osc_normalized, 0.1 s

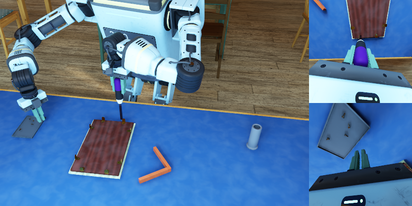R 477 -266 50, 0 15 -99, -94 33 5, 7. L 328 66 207, -1 0 -100, 0 -100 0, 32. Base. Camera 1200 628 878, -74 -34 -59, -42 91 0

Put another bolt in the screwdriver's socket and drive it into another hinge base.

[0.019, -0.071, -0.005, -0.050, -0.021, 0.247, 0.84, 0.000, 0.000, 0.000, 0.000, 0.000, 0.000, 1.00, 0.000, 0.000, 0.000]
